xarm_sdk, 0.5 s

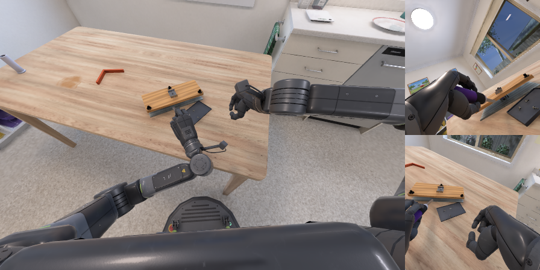R 437 -130 172, 5 38 -93, 100 -8 2, 1, tips 17 35 106, 18 59 107, 7 43 74, -10 40 66, -21 39 60. L 468 61 120, 78 37 -50, -47 -18 -86, 23, tips 16 -26 124, 23 -64 125, 6 -64 125, -10 -43 56, -22 -42 51. Base. Head -3 53. Camera 108 -6 556, 53 -3 -85, -6 -100 0
right.set_servo_cartesian([436.9, -129.8, 172.2, 179.0, -22.3, 85.5])
right.set_gripper_position(6)
right.move_thumb(17.4, 35.3, 106.2)
right.move_index(18.3, 58.7, 107.3)
right.move_middle(6.6, 43.3, 74.0)
right.move_ring(-9.9, 40.3, 65.9)
right.move_little(-20.8, 39.2, 59.5)
left.set_servo_cartesian([467.5, 60.6, 120.0, -120.3, 2.0, -66.2])
left.set_gripper_position(201)
left.move_thumb(15.5, -26.0, 123.6)
left.move_index(23.4, -63.7, 124.6)
left.move_middle(6.5, -63.7, 125.0)
left.move_ring(-10.3, -42.9, 56.5)
left.move_little(-22.0, -41.8, 50.6)
base.move(0.0, 0.0, 0.0)
head.move(-3.4, 52.8)

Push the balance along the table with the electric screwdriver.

right.set_servo_cartesian([437.0, -130.0, 172.1, 179.0, -22.2, 85.5])
right.move_thumb(17.5, 35.2, 106.2)
right.move_index(18.3, 58.8, 107.3)
right.move_middle(6.6, 43.3, 74.1)
right.move_ring(-9.9, 40.3, 66.0)
right.move_little(-20.7, 39.2, 59.6)
left.set_servo_cartesian([478.0, 59.3, 112.6, -120.2, 2.2, -64.6])
left.set_gripper_position(68)
left.move_thumb(17.4, -49.2, 115.7)
left.move_index(22.0, -53.1, 121.1)
left.move_middle(5.9, -53.1, 120.8)
left.move_ring(-10.3, -43.3, 55.9)
left.move_little(-21.6, -41.9, 50.6)
base.move(0.1, 0.1, 0.0)
